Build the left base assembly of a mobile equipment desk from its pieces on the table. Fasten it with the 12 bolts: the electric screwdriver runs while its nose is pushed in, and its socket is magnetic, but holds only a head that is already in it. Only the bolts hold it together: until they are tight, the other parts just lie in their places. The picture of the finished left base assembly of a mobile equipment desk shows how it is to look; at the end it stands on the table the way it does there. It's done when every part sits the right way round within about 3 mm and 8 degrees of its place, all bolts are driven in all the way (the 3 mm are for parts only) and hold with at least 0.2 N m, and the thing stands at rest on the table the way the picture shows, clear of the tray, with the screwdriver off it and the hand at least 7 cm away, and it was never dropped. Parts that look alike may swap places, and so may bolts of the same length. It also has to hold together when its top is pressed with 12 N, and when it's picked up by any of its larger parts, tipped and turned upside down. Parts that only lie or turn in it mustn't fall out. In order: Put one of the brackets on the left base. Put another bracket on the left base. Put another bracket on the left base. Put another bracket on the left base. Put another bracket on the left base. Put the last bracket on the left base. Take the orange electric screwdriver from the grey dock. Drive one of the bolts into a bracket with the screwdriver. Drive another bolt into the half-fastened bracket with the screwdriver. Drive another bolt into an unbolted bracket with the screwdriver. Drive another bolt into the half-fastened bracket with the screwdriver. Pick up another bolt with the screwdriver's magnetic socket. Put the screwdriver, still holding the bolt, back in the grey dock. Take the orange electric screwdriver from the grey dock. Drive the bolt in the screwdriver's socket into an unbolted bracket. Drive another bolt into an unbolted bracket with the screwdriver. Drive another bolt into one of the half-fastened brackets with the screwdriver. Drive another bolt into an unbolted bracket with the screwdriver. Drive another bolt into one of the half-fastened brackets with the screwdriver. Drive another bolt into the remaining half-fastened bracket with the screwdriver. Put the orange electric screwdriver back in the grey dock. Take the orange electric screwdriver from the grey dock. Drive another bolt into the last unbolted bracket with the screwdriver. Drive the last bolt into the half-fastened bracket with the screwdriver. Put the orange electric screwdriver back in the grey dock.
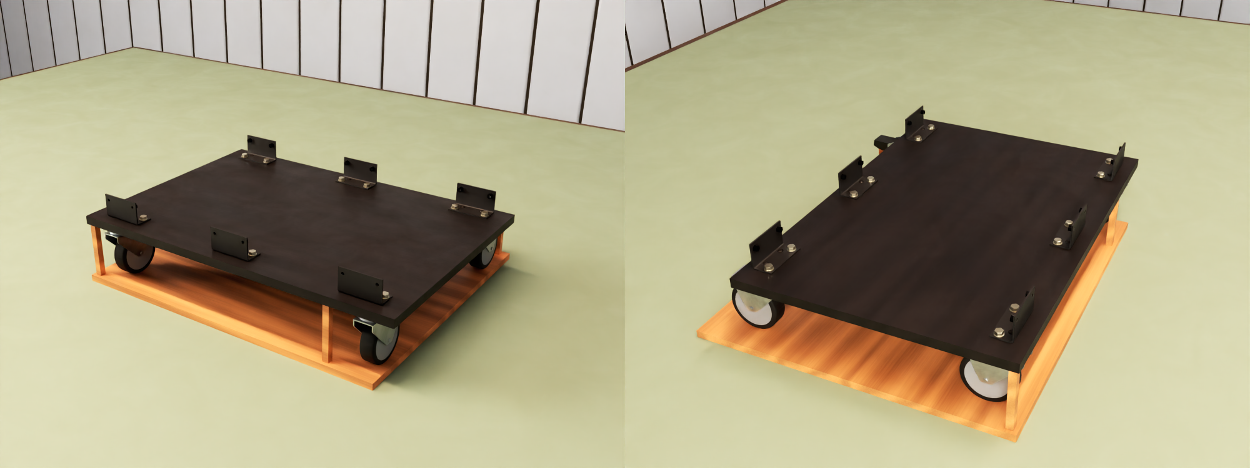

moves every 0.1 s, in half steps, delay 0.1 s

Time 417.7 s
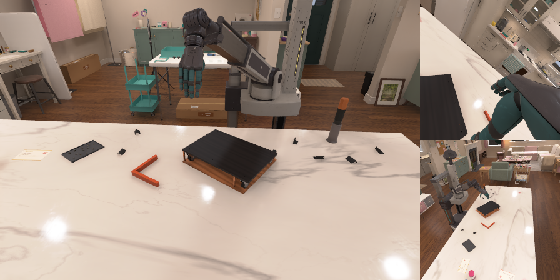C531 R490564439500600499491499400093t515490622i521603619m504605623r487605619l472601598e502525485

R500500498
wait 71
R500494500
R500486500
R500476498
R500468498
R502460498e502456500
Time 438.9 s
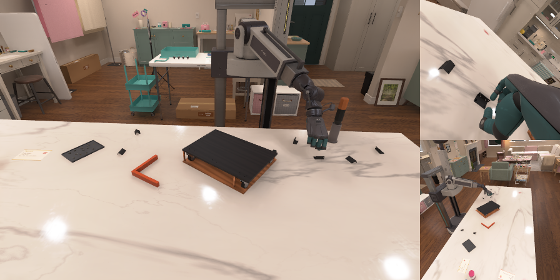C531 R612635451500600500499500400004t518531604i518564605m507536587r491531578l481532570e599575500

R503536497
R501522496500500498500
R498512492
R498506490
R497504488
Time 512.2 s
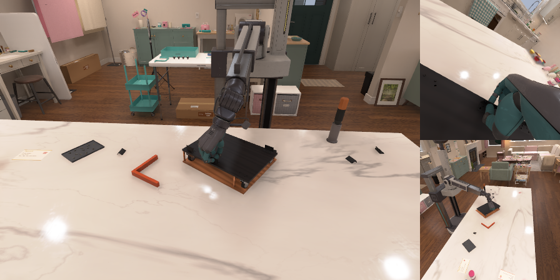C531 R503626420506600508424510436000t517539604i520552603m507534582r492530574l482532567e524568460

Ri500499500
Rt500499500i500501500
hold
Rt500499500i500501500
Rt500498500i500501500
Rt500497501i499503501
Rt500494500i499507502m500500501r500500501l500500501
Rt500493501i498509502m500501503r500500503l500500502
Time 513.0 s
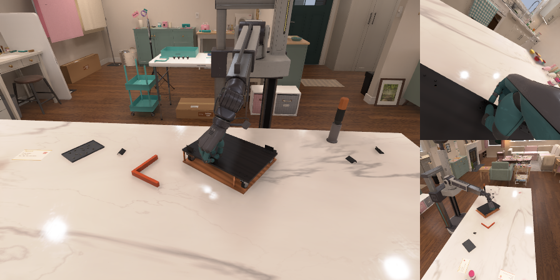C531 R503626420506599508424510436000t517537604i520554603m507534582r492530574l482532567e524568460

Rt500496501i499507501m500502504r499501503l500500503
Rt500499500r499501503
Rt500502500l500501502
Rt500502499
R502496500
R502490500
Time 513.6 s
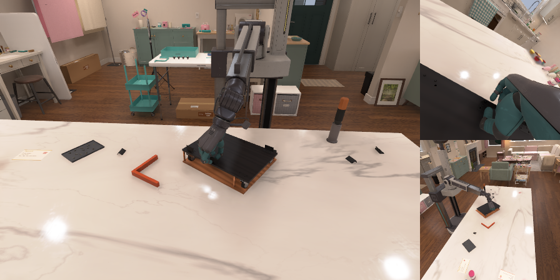C531 R503626420506600508424510436002t517532604i518563605m507536586r491531578l482532570e525568460

R497480503
R493474506
R488472509
R484476510
R486484509
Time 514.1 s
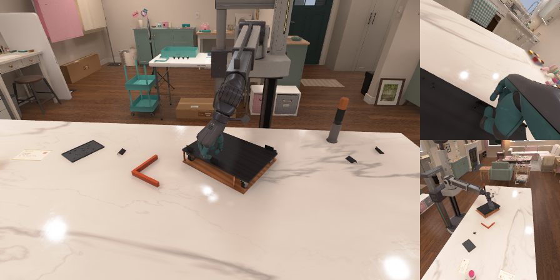C531 R502621421506600508424510436002t517533604i518563605m507536586r491531578l482533570e524563461

R491494506
R496498501
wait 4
R498500500
hold
hold
hold
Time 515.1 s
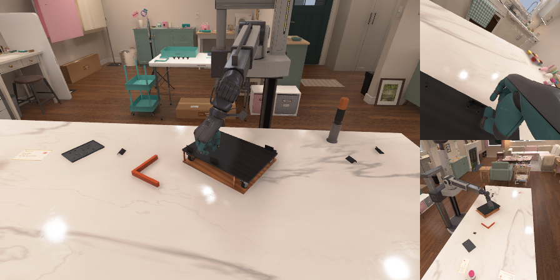C531 R500619422506600508424510436002t517533604i518563605m507536586r491531578l482533570e522561463

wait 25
R504498499t500499500i500501500
R515494501
R528488504502494500500t500497500i499503500
R543482507503482497500t500496500i499503500
R558480509505472495500t500497500
R567482514507466494500t500496500i499504500
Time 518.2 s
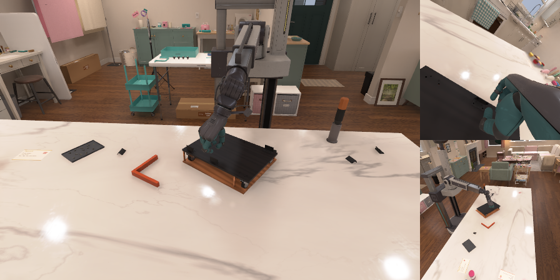C531 R505616423506599509428511432006t517530604i518566605m507536586r491531578l482533570e526559464

R573484516507462494500i500503500
R581486514507462494500t499495500i499505500
R587488513507464494500t500498500i500502500
R593492514505464495500t499495501i499505500
R598492515505462495500t500497500i500502500
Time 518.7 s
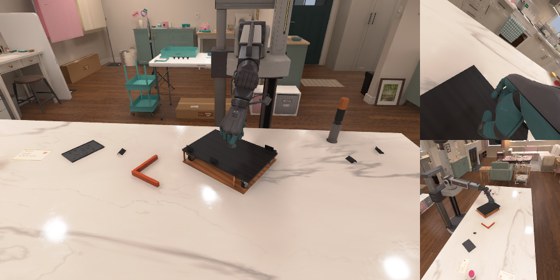C531 R527612428505598518455518413014t517525604i517571605m507536586r491531578l482533570e537554469

R599492512505464495500t499495502i499505500
R601492512505466495500t500498501i500502500
R605492513503466495500t499496502i499505500
R608494514503466495500t500498501i500502500
R607498512503468495500t499495502i499505503
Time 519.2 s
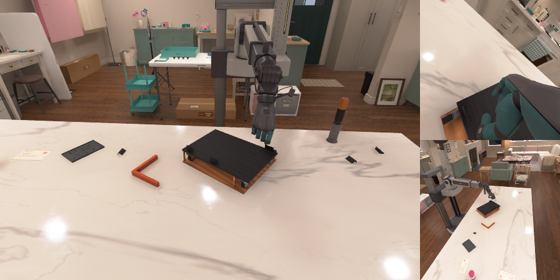C531 R554610432501598522487522403021t516520605i517576605m507536586r491531578l482533570e554551473

R607500512501470496500t500498501i500502501
R608496516501470496500t499494503i499505505
R607494519501470496500t499497502i499502503
R606496517501470494500t499494506i499505507
R605500513501470494500t500498502i500502502
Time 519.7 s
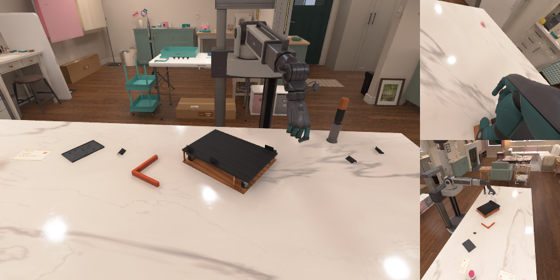C531 R584609436497597523515523404031t516513609i515582610m507536586r491531578l482533570e574550475

R604502513501470496500t500495506i500504506
R600502516501470496500t500498503i500502503
R601504518499470494500t500495507i500505507
R601506518499470494500t500499503i500502502
R599506519499470494500t500497505i500503505
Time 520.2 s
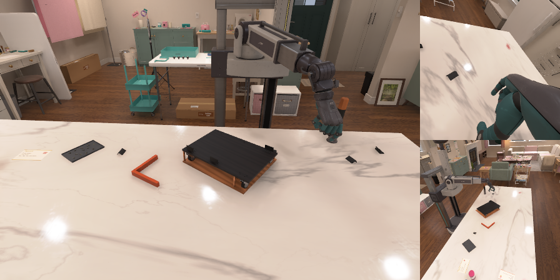C531 R612609441493597521543522412039t515508616i515587617m507536586r491531578l482533570e593551477

R601508518499470494500t500499502i500501502
R602510516499470494500t499496503i501501502
R605512513498468492500t500495502i500504500
R603514511496468493500i500504500
R601514512496468493500
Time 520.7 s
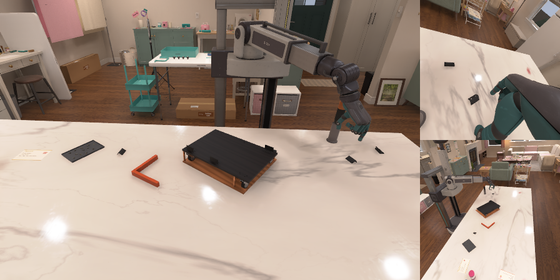C531 R641611445491598517567519428046t515503621i515591622m507536586r491531578l482533570e612553477

R602512514496466493500
R600510516496466493500t500499500
R599512519496466491500
R596516517494464491500
R589520513494464491500
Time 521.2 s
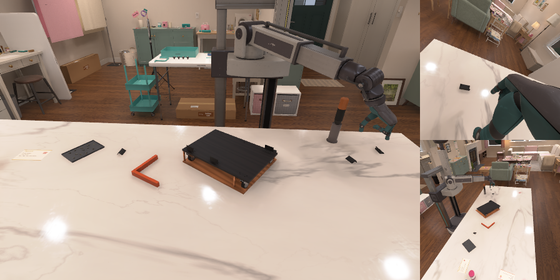C531 R669615450492599511587512452050t515500622i515594621m507536586r491531578l482533570e633558476

R585524511493464489500
R576526511493464489500
R565526508493466489500
R555528506496472491500
R542530503496480493500
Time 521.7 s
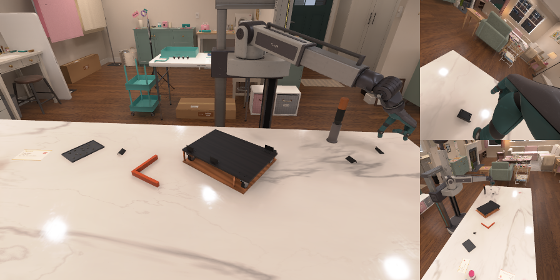C531 R691621453497600502599503483050t515500622i515594621m507536586r491531578l482533570e649565473

R528526504497490495500
R515518503
R508510500
hold
hold
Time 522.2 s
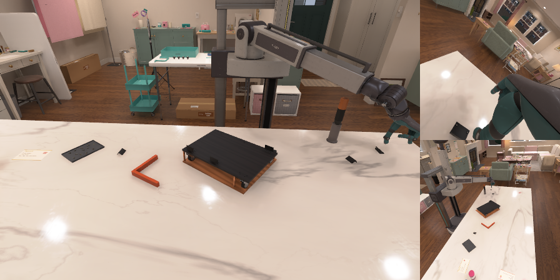C531 R699627454500600500600500493050t515500622i515594621m507536586r491531578l482533570e655571472

hold
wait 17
R498502500
R499514504
R498528511500498500500
R497536513
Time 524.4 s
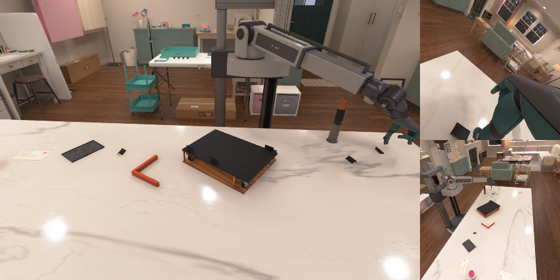C531 R699629455500600500600500493050t515500622i515594621m507536586r491531578l482533570e655572472

R496538511
R493528506
R492514502
R490506500
R488504501
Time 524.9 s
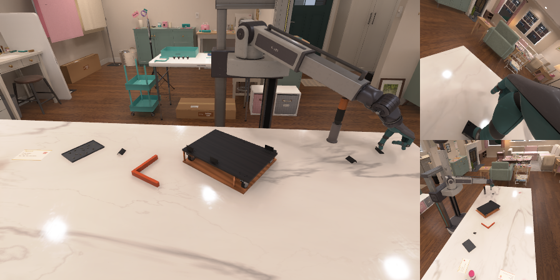C531 R698637457500600500600500493050t515500622i515594621m507536586r491531578l482533570e654579474

R487502499
R487500499
R487502499
R488504501
R490506500
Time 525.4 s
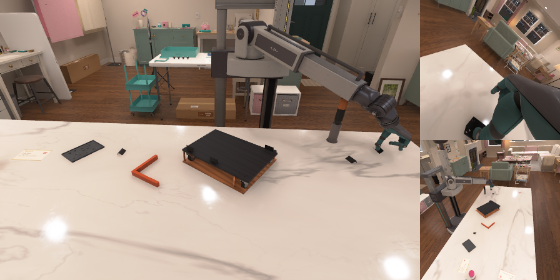C531 R695638458500600500600500493050t515500622i515594621m507536586r491531578l482533570e651580475

R489504498
R491502498
R494500499
R496492499
R498484498t500501500i500499500
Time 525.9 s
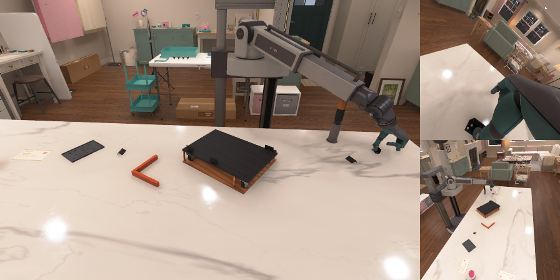C531 R693638458501600500600499493050t515500622i515594621m507536586r491531578l482533570e649581475

R498474498
R494470499t500502500i500499500
R491478498500504500500t500504499i500497500
R489490496500506500500t500506499i500493501
R486500493500508500500t501516500i501481500m500499498r500499497l500499498
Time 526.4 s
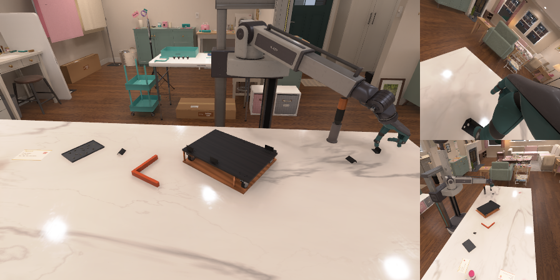C531 R692633458500600500600500492047t515502622i515592621m507536586r491531578l482533570e648576475

R486502491500508500500t501522499i502476497m500498496r500499496l501499496
R484500491500508500500t502530496i503470491m500498496r500499496
R484498493500508500500t501523495i502479491m500498496r500499496l502500496
R484500493500508500500t501515496m500498496r500499496l502500496
R484502493500508500500t500504499i500500498m500499496r500499496l501499496
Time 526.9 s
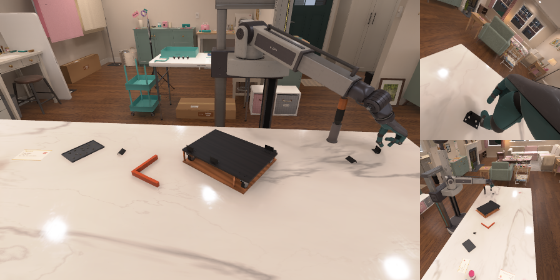C531 R689633456500600500599500485000t517534619i518558615m507534582r491530574l483532566e645576476

R484502493500508500500t500501500i500502499m500499496r500499496l500499496
R484500493500506500500t502504492i502494488m500499496r500499496l500499496
R485500495500506500500t502504479i503494484m500499496r500499496l500500496
R487500495500508500500t499488490i499513497
R489500496500506500500t500488494i498514501m500500501r500500501l500500502
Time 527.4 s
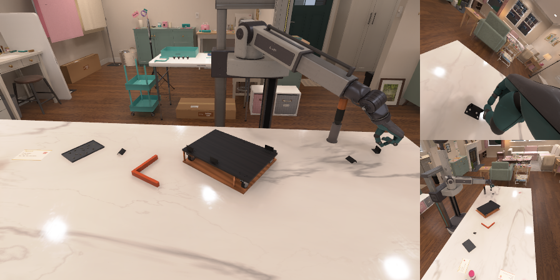C531 R685633454500600500598500478000t518542610i520552603m507532576r491529568l483531559e642576477

R491500496500504500500t499491501i498510504m500500505r500501506l500500506
R493500495t500499500m499503510l499501511
Ri500499500
Rr500501503
Rm500501503r500501503
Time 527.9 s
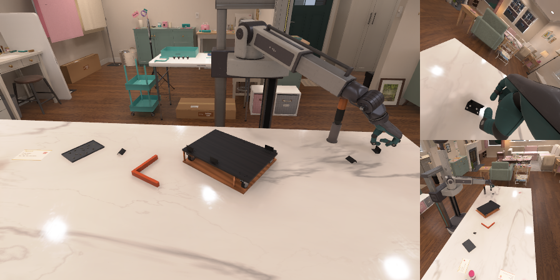C531 R683633454500600500597500475003t517531605i518564605m506534583r491530574l482531567e640576477

Rm500501502l500501502
Rr500501502l500501502
Rm500502501
Rm500501501
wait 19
R498500500
R498506502
R501512506
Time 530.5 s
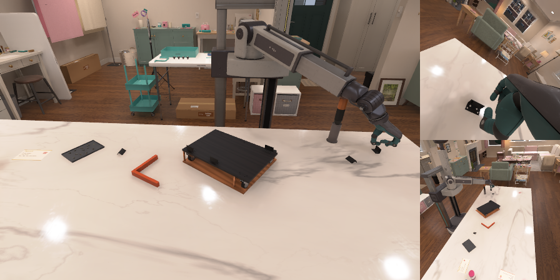C531 R683633454500600500597500475003t517532604i518564605m506536587r491531578l482532570e640576477

R503522512
R504528516
R503530512
R500534510
R501502496500500500500
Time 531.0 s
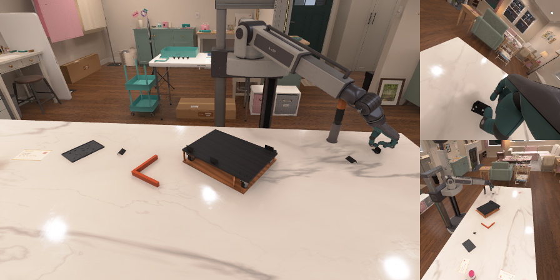C531 R684637456501600499597499475003t517532604i518564605m506536587r491531578l482532570e641579479

hold
hold
hold
hold
hold
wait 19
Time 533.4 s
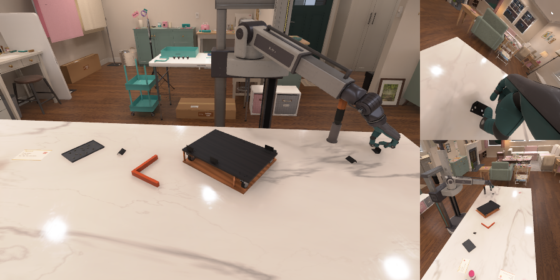C531 R684637456501600499597499475003t517532604i518564605m506536587r491531578l482532570e641579479

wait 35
R498502500t500503499i500497499
R498500498t501505499i501495499
R498494498t501503499i501497499
R498484498t501506497i501494497m500499497r500499496l501500497
R498472498t501506497i501495497r500499497
R498460500t500502499i500498499m500499498l501500499
R498446500t499495502i499505502m500501502r500500502l500500502
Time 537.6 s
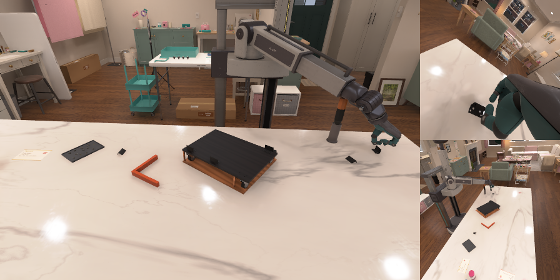C531 R684633456501600499597499475000t518539602i519557602m506535584r492531576l482532568e641576479

R500434500t499492503i499507503r500501503
R502434500i499506502
R500442498l500500501
R498458498
R498478498
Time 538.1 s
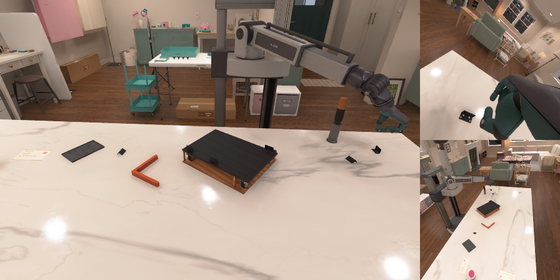C531 R685617456501600499597499475002t517532604i518563604m506536586r492531578l482532570e641562480

hold
hold
hold
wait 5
B499502500
B496508500
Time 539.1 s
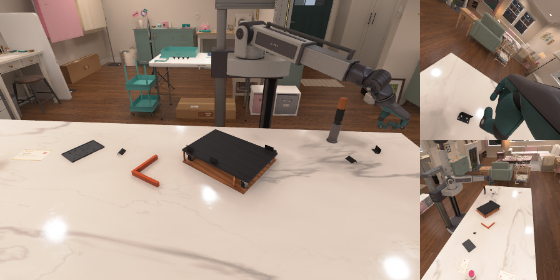C531 R685614456501600499597499475003t518532604i518563604m506536586r492531578l482532570e641560480

B493515500
B489522500
B486529500
B483534500
B481539500
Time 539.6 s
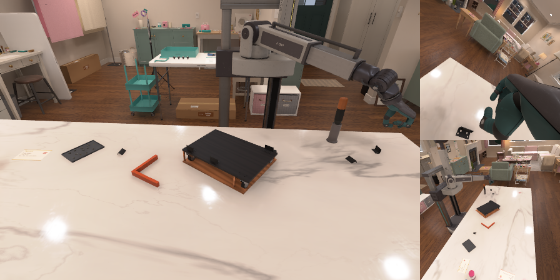C531 R694615460501600499597499475003t518532604i518563604m506536586r492531578l482532570e651560484

R498498500 B479542500
B478544500
B478545500
B478544500
B479542500
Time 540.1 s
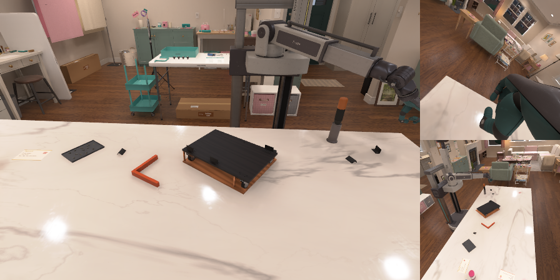C531 R718614469501600499597499475003t518532604i518563604m506536586r492531578l482532570e674560493

B481539500
B483533500
B486528500
B489522500
B493514500
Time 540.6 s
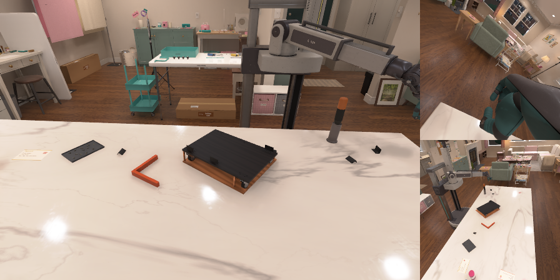C531 R738614477501600499597499475003t518532604i518563604m506536586r492531578l482532570e694560501

B497507500
hold
hold
hold
hold
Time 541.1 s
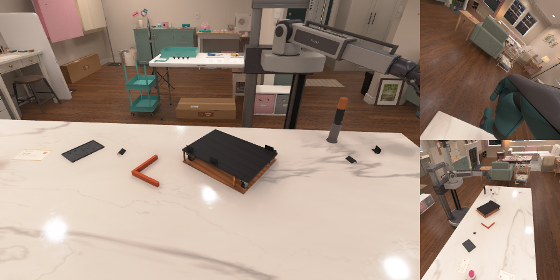C531 R742614479501600499597499475003t518532604i518563604m506536586r492531578l482532570e698560502

hold
hold
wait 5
R498498498
R493496497
R491494496500504500500
